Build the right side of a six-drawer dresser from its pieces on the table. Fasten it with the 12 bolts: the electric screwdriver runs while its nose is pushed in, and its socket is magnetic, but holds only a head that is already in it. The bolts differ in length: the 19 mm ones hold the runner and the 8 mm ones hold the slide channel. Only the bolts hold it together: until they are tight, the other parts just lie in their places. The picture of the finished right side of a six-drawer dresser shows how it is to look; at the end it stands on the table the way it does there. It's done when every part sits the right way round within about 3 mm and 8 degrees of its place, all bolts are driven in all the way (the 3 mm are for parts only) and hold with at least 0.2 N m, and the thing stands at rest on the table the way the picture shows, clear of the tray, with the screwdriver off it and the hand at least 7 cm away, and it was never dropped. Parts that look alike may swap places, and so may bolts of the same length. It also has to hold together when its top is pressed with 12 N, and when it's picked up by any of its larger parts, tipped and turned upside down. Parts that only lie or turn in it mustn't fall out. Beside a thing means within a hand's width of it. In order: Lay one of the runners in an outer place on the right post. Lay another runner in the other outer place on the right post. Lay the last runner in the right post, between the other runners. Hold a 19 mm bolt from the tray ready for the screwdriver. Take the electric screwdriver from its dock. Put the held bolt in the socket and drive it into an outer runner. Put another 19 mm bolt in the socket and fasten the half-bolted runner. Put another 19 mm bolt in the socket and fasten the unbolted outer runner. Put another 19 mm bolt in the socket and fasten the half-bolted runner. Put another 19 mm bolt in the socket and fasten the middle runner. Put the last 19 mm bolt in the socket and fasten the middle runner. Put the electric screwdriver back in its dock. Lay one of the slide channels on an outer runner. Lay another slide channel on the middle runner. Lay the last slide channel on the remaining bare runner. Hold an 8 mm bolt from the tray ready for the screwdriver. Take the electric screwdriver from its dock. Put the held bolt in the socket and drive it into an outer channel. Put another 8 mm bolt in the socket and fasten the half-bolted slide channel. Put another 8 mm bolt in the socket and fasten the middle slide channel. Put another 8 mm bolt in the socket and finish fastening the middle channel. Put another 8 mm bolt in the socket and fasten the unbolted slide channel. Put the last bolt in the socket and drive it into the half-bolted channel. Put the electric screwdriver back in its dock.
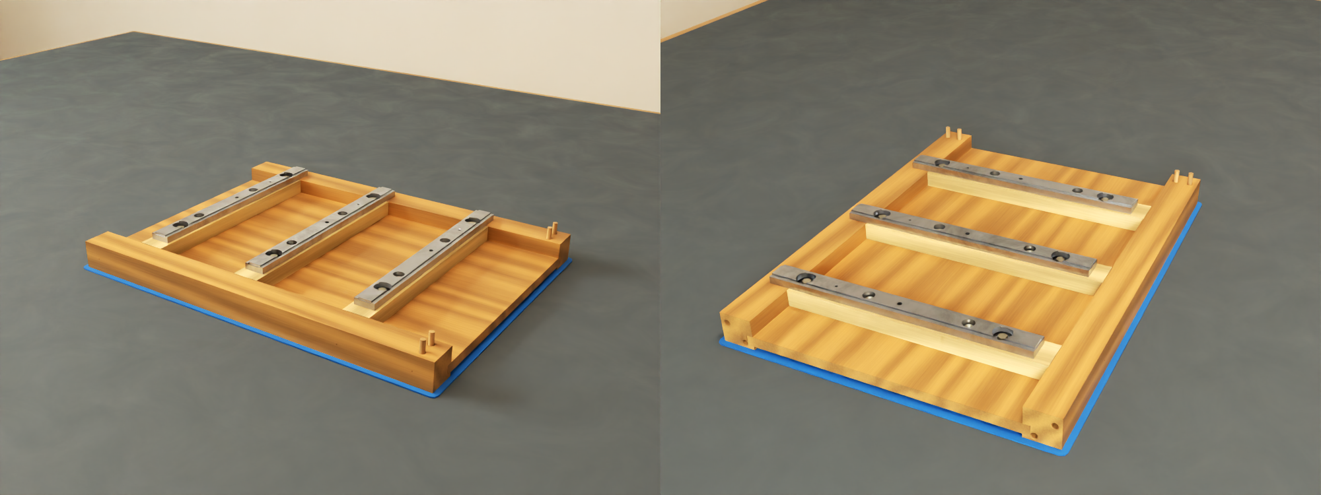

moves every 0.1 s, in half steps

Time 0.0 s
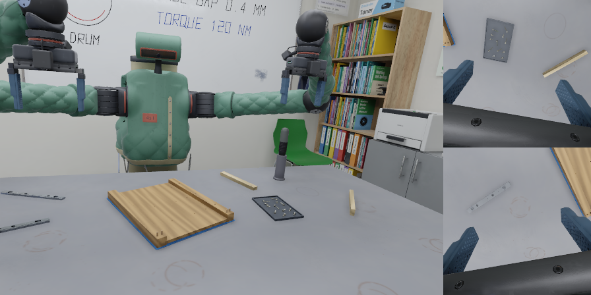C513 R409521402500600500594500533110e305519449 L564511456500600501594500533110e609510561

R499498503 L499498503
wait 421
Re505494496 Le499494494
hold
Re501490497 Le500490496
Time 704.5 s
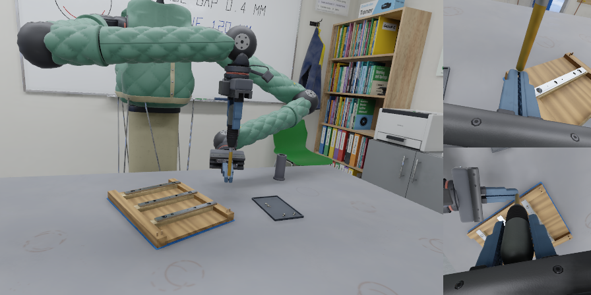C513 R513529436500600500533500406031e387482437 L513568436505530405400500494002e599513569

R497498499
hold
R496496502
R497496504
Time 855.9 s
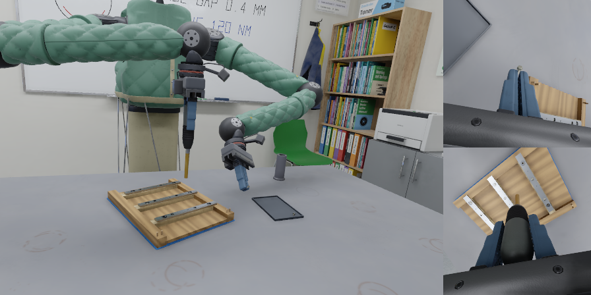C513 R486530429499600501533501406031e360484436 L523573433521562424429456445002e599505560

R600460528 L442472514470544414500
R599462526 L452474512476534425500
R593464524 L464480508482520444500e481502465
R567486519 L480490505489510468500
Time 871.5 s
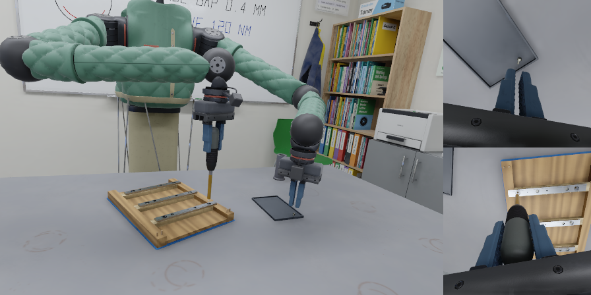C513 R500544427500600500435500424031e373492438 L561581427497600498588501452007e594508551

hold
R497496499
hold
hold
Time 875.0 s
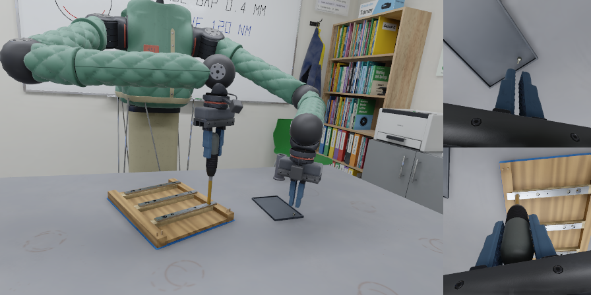C513 R500548426500600500435500424031e374493438 L561581427498600497588501452007e594508551

R496498500
R497498499
hold
hold
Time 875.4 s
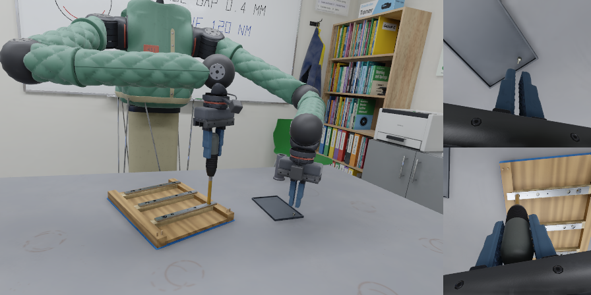C513 R500548426500600500435500424031e374493438 L561581427498600497588501452007e594508551

R497498504
hold
hold
R498498501
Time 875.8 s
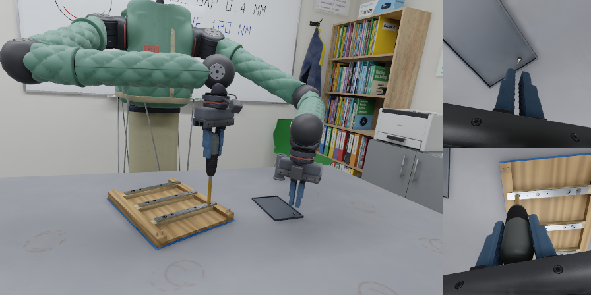C513 R500548426500600500435500424031e374493438 L561581427498600497588501452007e594508551

hold
hold
R498498501499500498500
hold
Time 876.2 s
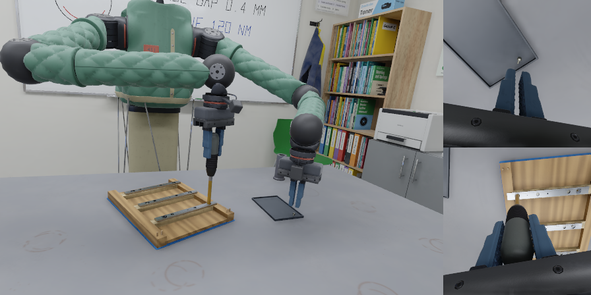C513 R500548426500600500435500424031e374493438 L561581427498600497588501452007e594508551

R498496501
hold
hold
R498498501
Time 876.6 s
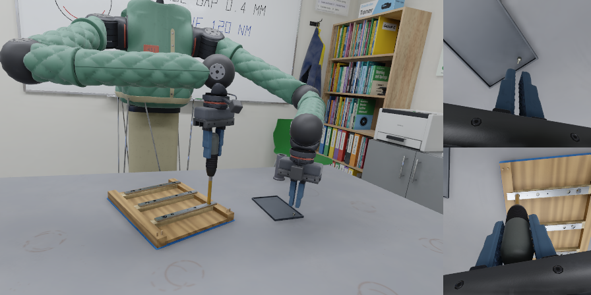C513 R500548426500600500435500424031e374493438 L561581427498600498588501452007e594508551

hold
hold
hold
hold
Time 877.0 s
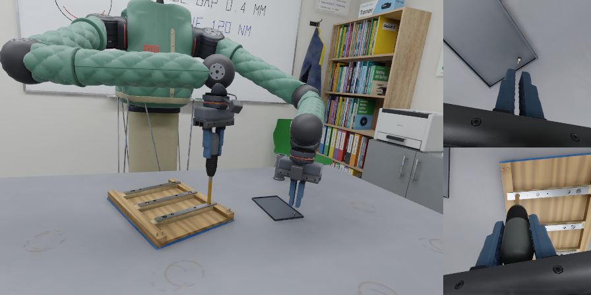C513 R500548426500600500435500424031e374493438 L561581427498600497588501452007e594508551

hold
hold
hold
hold
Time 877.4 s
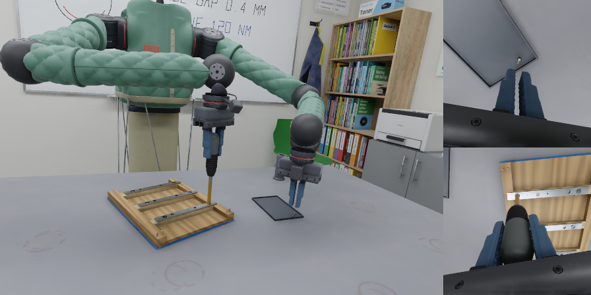C513 R500548426500600500435500424031e374493438 L561581427498600497588501452007e594508551

hold
hold
hold
hold
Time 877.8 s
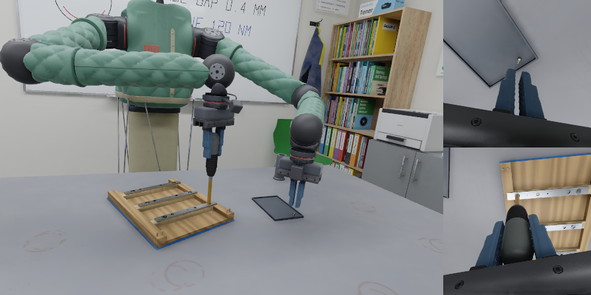C513 R500548426500600500435500424031e374493438 L561581427498600497588501452007e594508551

hold
hold
R499502503
R499504503
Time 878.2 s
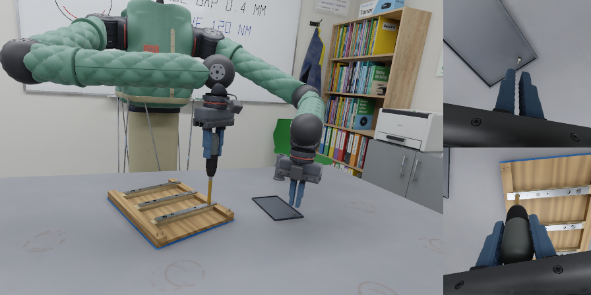C513 R500549426500600500435500424031e374493438 L561581427498600497588501452007e594508551

R498504501
R498504501
hold
hold
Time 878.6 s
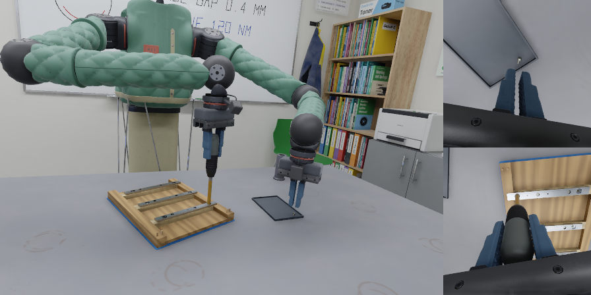C513 R500549426500600500435500424031e374494438 L561581427498600497588501452007e594508551

hold
hold
hold
R498504501
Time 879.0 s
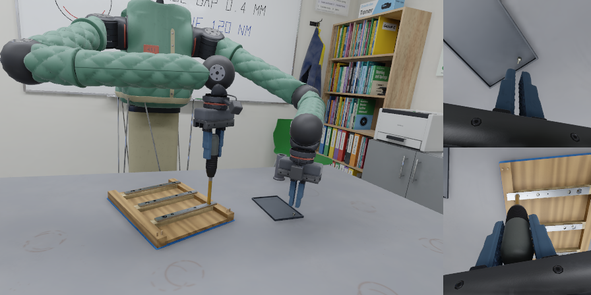C513 R500549426500600500435500424031e374494438 L561581427498600497588501452007e594508551

R498506501
hold
hold
R498506501
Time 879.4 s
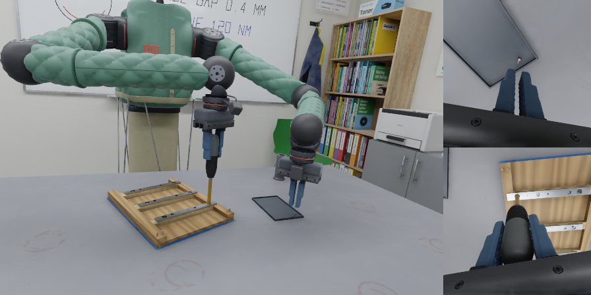C513 R500549426500600500435500424031e374494439 L561581427498600497588501452007e594508551

hold
hold
hold
R499506503
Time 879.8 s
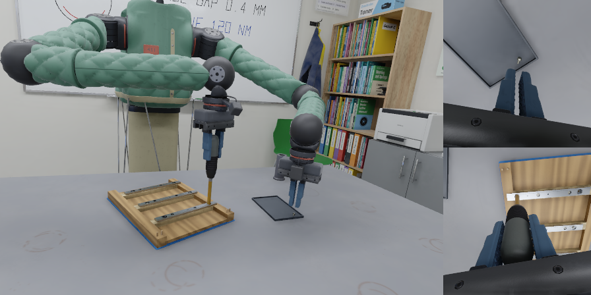C513 R500550426500600500435500424031e374494439 L561581427498600497588501452007e594508551

hold
hold
hold
R498506501
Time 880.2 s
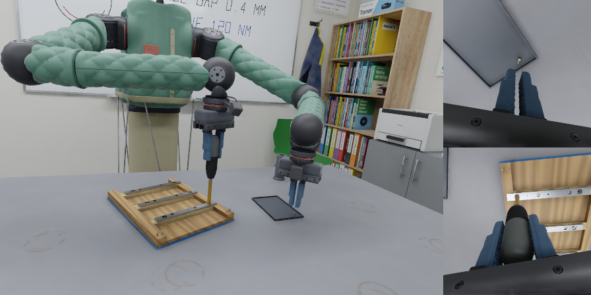C513 R500550426500600500435500424031e374494439 L561581427498600497588501452007e594508551

hold
hold
hold
hold
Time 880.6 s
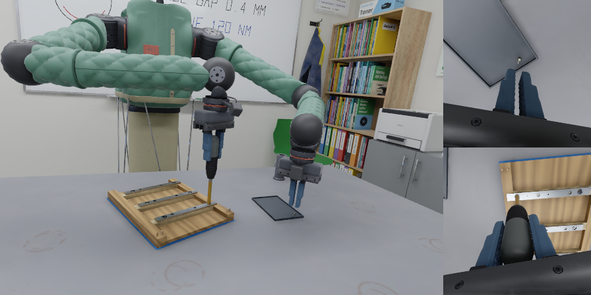C513 R500550426500600500435500424031e374494439 L561581427498600497588501452007e594508551

R496506502
hold
hold
hold
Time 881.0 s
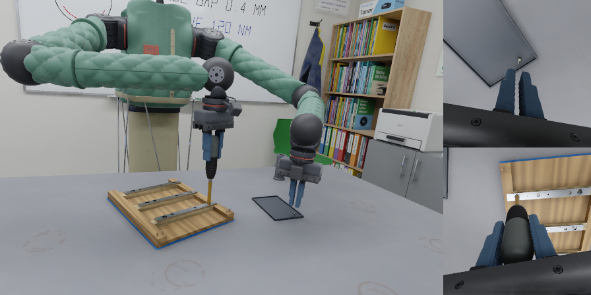C513 R500550426500600500435500424031e374494439 L561581427498600497588501452007e594508551

hold
hold
hold
hold
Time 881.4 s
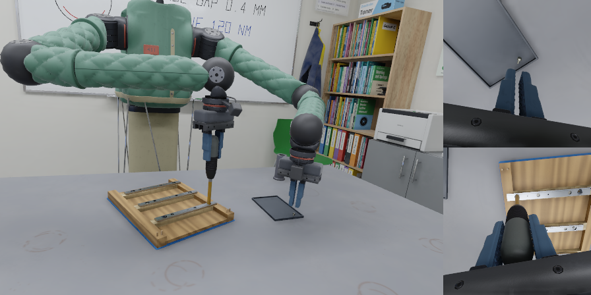C513 R500550426500600500435500424031e374494439 L561581427498600497588501452007e594508551

hold
hold
hold
hold
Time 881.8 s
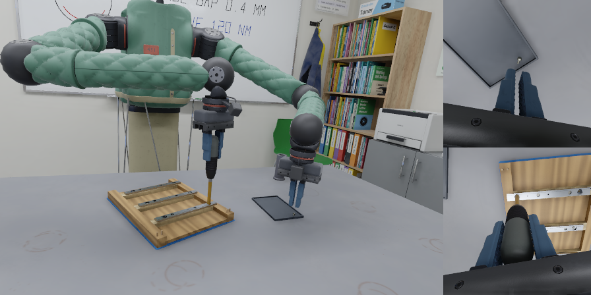C513 R500550426500600500435500424031e374494439 L561581427498600497588501452007e594508551

L499498503502498499500
L501502506512486497500
L502508513522474494503
R498506501 L503512516531464490500
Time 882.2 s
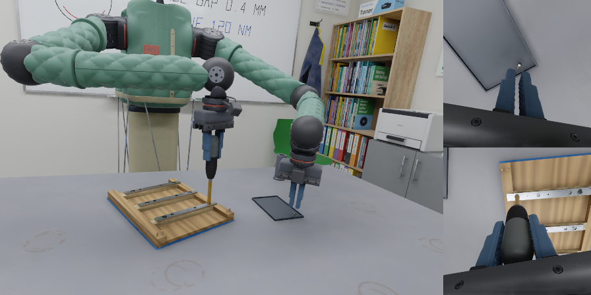C513 R500550426500600500435500424031e374494439 L561582429500600508593503464010e592508548

L504514518534460488500
L502518514526468490500
L502522510514482493500
L501518506
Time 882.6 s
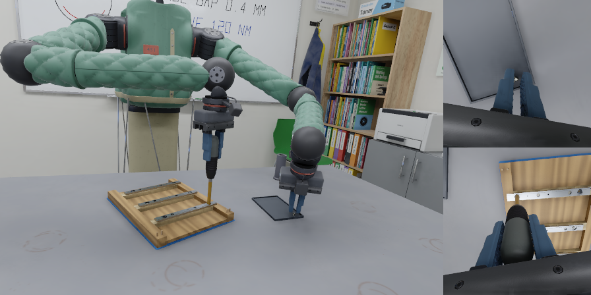C513 R500550426500600500435500424031e374494439 L563587431503597525599501483010e587510541

L498512501501498497500
L498506501
hold
hold
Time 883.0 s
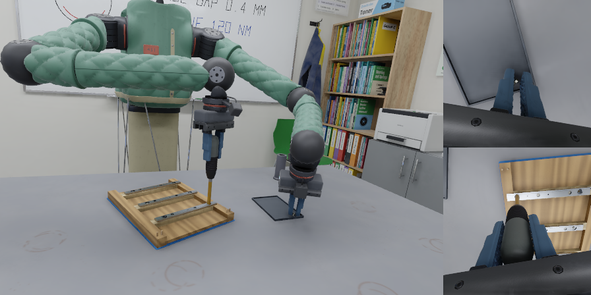C513 R500550426500600500435500424031e374494439 L562589431504597525599500483010e586511541

hold
hold
hold
hold
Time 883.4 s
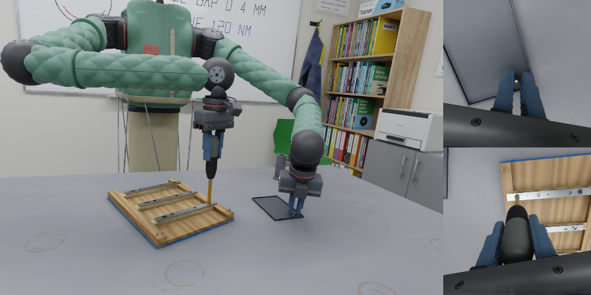C513 R500550426500600500435500424031e374494439 L563589431504597525599500483010e586511541

hold
hold
L498496501500500500503
hold
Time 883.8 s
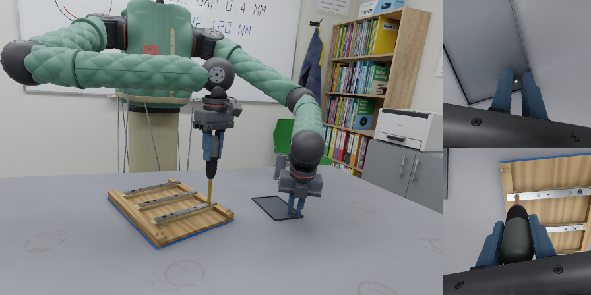C513 R500550426500600500435500424031e374494439 L563589431504597525599500483013e586511541

L496496502500500500493
hold
hold
hold
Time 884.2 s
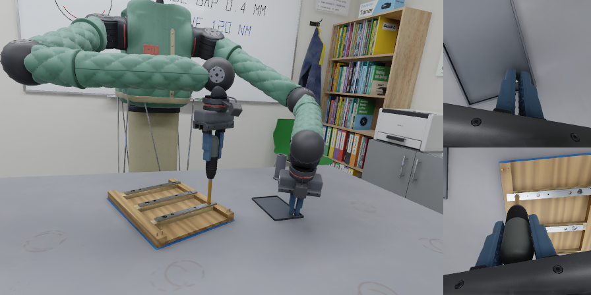C513 R500550426500600500435500424031e374494439 L562589431504597525599500483007e586511541

hold
hold
hold
hold
